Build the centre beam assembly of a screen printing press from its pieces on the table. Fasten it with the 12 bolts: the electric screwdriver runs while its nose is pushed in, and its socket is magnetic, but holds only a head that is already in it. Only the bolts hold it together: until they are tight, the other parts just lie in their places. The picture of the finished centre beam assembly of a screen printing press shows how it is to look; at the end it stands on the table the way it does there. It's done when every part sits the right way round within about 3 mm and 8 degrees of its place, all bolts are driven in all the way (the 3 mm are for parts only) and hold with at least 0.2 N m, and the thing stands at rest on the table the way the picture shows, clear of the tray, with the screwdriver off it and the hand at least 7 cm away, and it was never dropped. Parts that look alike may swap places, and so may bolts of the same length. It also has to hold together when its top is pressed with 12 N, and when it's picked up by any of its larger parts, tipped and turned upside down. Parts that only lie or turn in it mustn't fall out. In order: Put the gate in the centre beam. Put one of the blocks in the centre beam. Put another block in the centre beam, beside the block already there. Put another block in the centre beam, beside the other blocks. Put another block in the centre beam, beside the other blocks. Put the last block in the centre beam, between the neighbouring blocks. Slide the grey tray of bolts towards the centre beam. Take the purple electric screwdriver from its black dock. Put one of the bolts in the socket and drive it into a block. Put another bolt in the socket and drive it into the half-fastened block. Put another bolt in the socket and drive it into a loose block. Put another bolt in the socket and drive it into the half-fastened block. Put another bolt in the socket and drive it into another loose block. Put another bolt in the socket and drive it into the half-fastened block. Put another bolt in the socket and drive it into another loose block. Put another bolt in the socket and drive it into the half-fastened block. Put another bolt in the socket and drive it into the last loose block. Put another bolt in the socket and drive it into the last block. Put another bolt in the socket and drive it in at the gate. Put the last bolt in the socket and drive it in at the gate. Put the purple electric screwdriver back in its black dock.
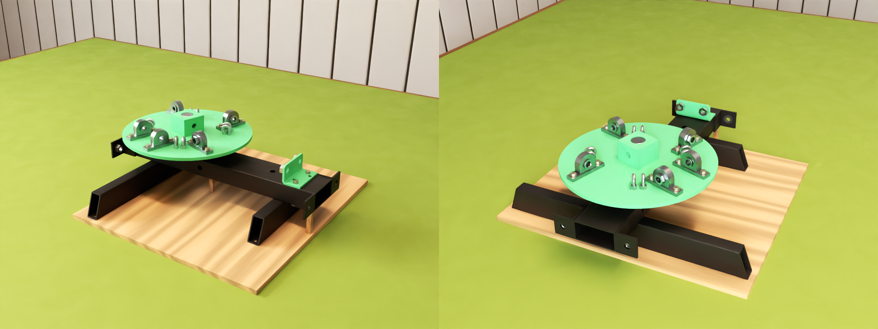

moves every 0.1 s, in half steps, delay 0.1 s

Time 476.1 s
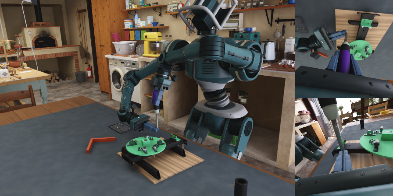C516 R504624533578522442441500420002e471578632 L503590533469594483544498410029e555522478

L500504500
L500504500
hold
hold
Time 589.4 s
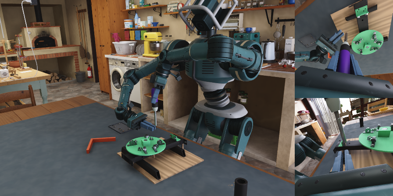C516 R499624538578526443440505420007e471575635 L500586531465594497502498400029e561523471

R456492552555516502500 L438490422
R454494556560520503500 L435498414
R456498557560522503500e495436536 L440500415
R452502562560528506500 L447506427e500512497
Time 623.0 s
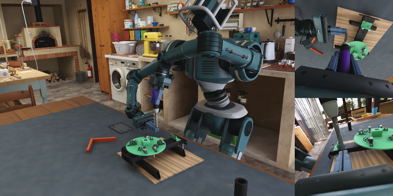C516 R503624534561523424422500438002e475578643 L503589533472594478556498417029e554519481

L500502500
R501498499499498499500 L500502500
L500504500
hold
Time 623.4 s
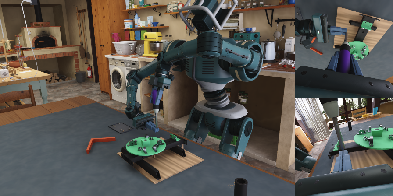C516 R503625534561523424422500437002e475578643 L502590533472594478556497417029e553519481

R500496500
hold
hold
hold
hold
hold
hold
hold
hold
hold
hold
hold
R500498500
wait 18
L500502500
L500498500
L501496501
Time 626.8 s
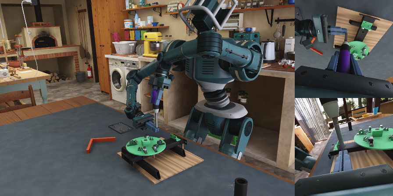C516 R503625534561523424422500437002e475578643 L502590533472594478556497417029e553519481

L503496503
hold
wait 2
L500500500
L500502500
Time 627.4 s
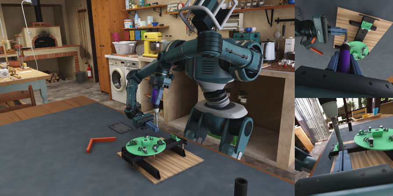C516 R503624534561522424422500437002e475579643 L503589533472594478556498417029e554519481

hold
L500502500
L500502500
hold
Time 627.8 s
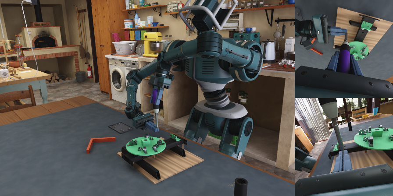C516 R503625534561522424422500437002e475579643 L503590533472594478556498417029e553519481

hold
L501500501
hold
hold
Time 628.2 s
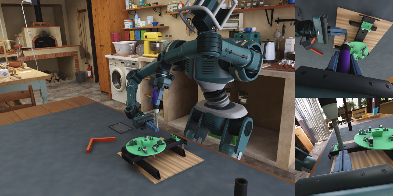C516 R503625534561522424422500437002e475579643 L503590533472594478556498417029e553519481

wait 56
R500500500500500500515
hold
hold
hold
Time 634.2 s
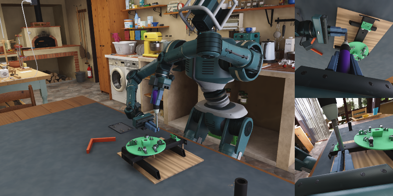C516 R503624534561522424422500437012e475578643 L503590533472594478556497417029e553519481

L500496500
R497500503 L500494500
R495498509500500500492 L499488499
R487496515500500503500 L494482492
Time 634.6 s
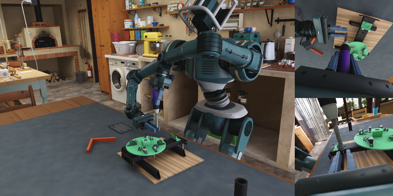C516 R503624534561522424422500437017e475578643 L503590533472594478556498417029e553519481

R480494522501498511500 L484476482
R467490533501496520500 L470472467
R461488543501492531500 L458474454501498501500
R454490547502488542500 L445480439
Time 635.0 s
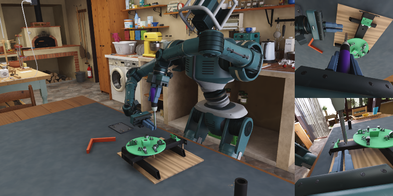C516 R499623539560527425423495436007e474574647 L500586529472594478556497417029e555518479

R453492549504484552500 L436488428
R448496550505482556500 L430494422e502510491
R447498549505478556500 L430498425
R448502550505474556500 L432500427
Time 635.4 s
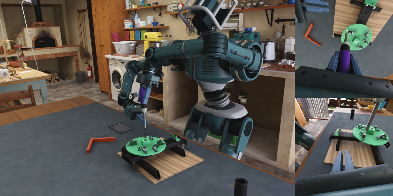C516 R489621549554549432436471428007e474563654 L487583515473594479557498418029e557520476

R447506552507470555500 L436504428
R448508550509468552500 L449512440
R448510550511466550500 L461518456
R446510553514464550500 L473522473
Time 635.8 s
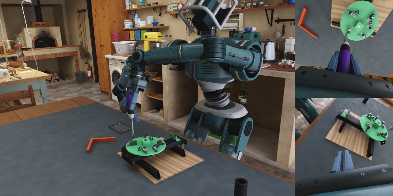C516 R478621559543572445468455417007e474556658 L474584501473594479557498418029e555524476

R446508553515462546500e499478504 L484520485
R447510552516460545500 L494514495
R447514552517458543500 L500506500
R447524552520456540500 L500500503
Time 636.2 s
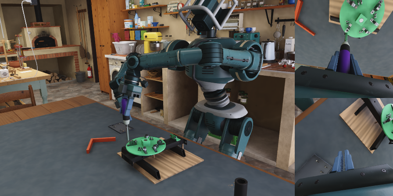C516 R468623570528589463507460409007e474552659 L470589496472594479557498418029e553528477

R448530550523456537500
R452536546524456533500
R457540542523458529500
R465544536521466525500
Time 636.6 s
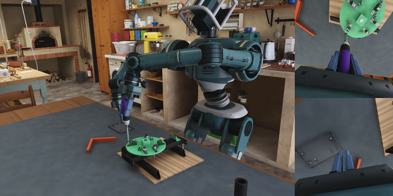C516 R458629580510598484545481413007e473552657 L470589497472594479557498418029e553528477

R473544530518474519500
R484540518510482512500
R492534509506490505500
R496526504503496503500
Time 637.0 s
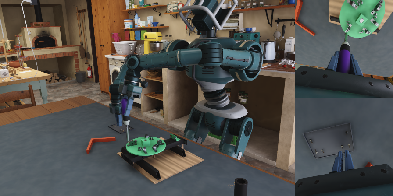C516 R453638586499600497563498423007e472555654 L470589497472594479557498418029e553528477

R500516500
R501508499
hold
hold
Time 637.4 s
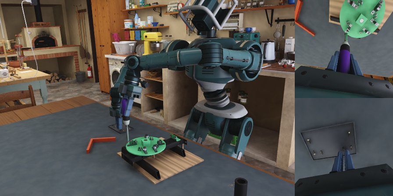C516 R452642586498600498565500424007e472556653 L470589497472594479557498418029e553528477

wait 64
R500502500 L500500500
R501506499 L500504500
R501510499 L499508501
R500514500 L499510501
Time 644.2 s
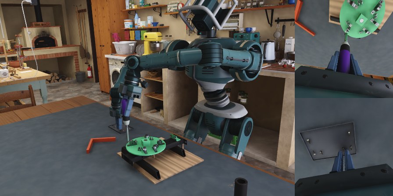C516 R452642586498600498565500424007e471556653 L470589497472594479557498418029e553528477

R500514500 L500508500
R500512500 L500504500
L500502500
R500502500 L501502501
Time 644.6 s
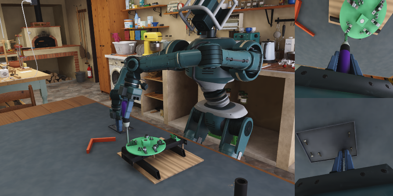C516 R452645586498600498565500424007e471557652 L470591497472594479557498418029e553529477

L501502501
L500502500
L500502500
L500502500
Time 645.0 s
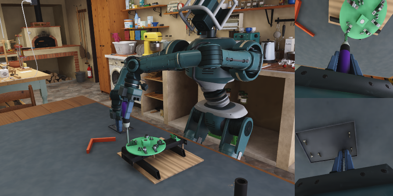C516 R452645586498600498565500424007e471557652 L470592497472594479557498418029e553529477

hold
L500500500
R500500500500500500493
hold
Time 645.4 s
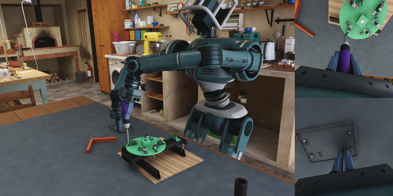C516 R452645586498600498565500424007e471557652 L470592497472594479557498418029e553530477

hold
hold
hold
hold
hold
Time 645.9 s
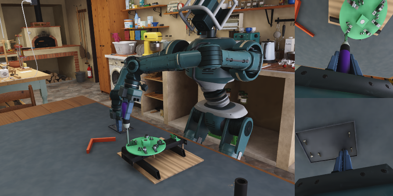C516 R452645586498600498565500424002e471557652 L470592497472594479557498418029e553530477

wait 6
R500494500
R501486499499502499500 L500500500
R507472493497506494500 L500504500
R513458485494512489500 L500506500
R526446475488522481500 L500508500
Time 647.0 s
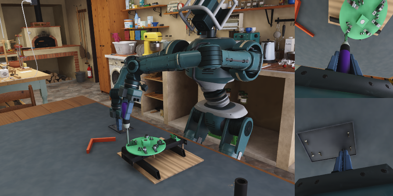C516 R453642586499600497563498423002e471556653 L470593497472594479557498418029e553530477

R538438467483532471500 L500510500
R548436457483538463500 L500514500
R550440451484540458500e499488501 L500516500
R554452444485540454500 L500516500
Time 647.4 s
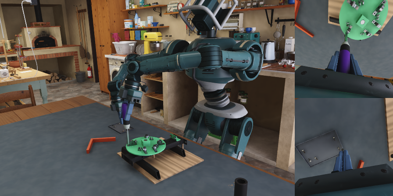C516 R459630579516598485544480413002e472554655 L470594497472594479557498418029e553530477

R557466441487540452500 L500518500
R564482436491538451500 L500518500
R566490433494536451500
R566494433495534449500
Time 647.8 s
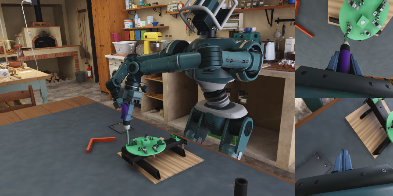C516 R471622567540586468507463408002e471554653 L470594497472594479557498418029e553531477

R565494432496532448500
R565492432498530446500
R564492436502526445500e494532465
R564498436503524443500
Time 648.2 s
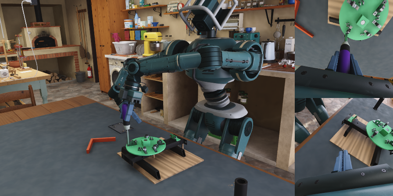C516 R484621553560566455472465411002e470561647 L470594497472594478557498418029e553531477

R561504436503522443500
R558510439505518445500
R553512442506514446500
R540514456504510457500
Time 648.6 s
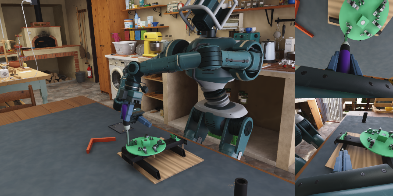C516 R497622540574539446447484416002e470571639 L470595497472594478557498418029e553531477

R527512470503508470500
R513506485502504483500
L500514500
hold
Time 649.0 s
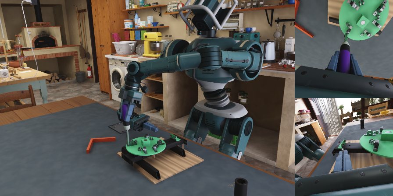C516 R503624534579522442441500419002e472580633 L470595497472594478557498418029e553531477

hold
hold
hold
hold
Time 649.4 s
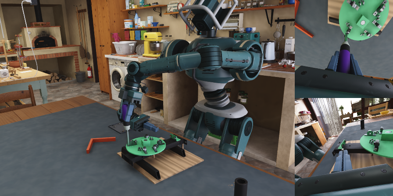C516 R504624534579522442441500419002e472580632 L470595497472594479557498418029e552531477

hold
hold
hold
hold
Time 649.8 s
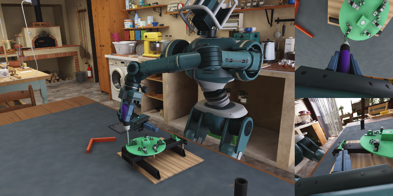C516 R503624534579522442441500419002e472580632 L470595497472594478557498418029e552531477

hold
hold
hold
hold
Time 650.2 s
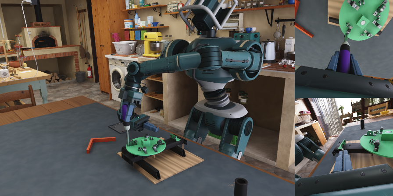C516 R503624534579522442441500419002e472580632 L470595497472594478557498418029e553531477

hold
hold
hold
L500510500
